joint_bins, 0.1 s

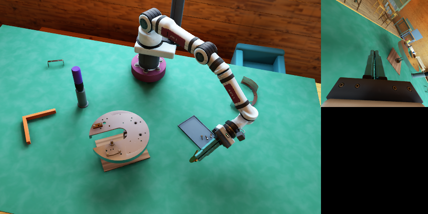R joints -54 80 45 -98 100 -126, 481 288 77, 66 -64 -39, -34 -73 59, 2. Camera 1067 175 1042, -63 -6 -77, -18 98 7

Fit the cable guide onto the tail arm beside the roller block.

129 126 131 130 132 140 1
